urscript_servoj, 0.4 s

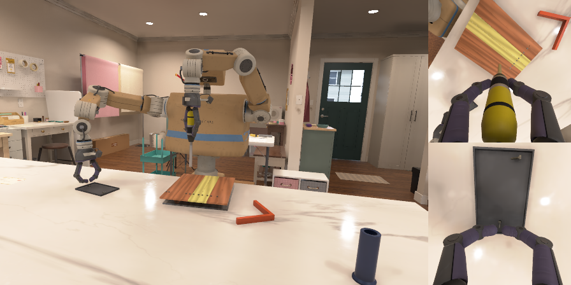R joints 111 50 -123 88 -66 15 139, 430 -395 21, 2 10 -99, 98 -20 0, 7, tips 0 -12 130, 0 11 130. L joints 144 -11 -121 71 -69 60 34, 398 44 260, 0 1 -100, 71 70 0, 25, tips 0 21 146, 0 -21 146. Torso joints 386. Base. Camera 1319 361 378, -96 -24 -16, -24 97 4
servoj([1.9322, 0.8764, -2.1446, 1.5374, -1.1529, 0.2689, 2.4271]) # right
rq_move(242) # right
set_thumb([0.000, -0.012, 0.130]) # right
set_index([0.000, 0.011, 0.130]) # right
servoj([2.5081, -0.1941, -2.1177, 1.2360, -1.1996, 1.0396, 0.5908]) # left
rq_move(205) # left
set_thumb([0.000, 0.021, 0.146]) # left
set_index([0.000, -0.021, 0.146]) # left
set_torso([0.386])
set_base([0.000, 0.000, 0.0000])

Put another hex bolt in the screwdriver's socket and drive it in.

servoj([1.9053, 0.8872, -2.1418, 1.5297, -1.1358, 0.2534, 2.4472]) # right
servoj([2.5098, -0.1947, -2.1188, 1.2346, -1.2001, 1.0421, 0.5894]) # left
rq_move(235) # left
set_thumb([0.000, -0.001, 0.137]) # left
set_index([0.000, 0.012, 0.129]) # left
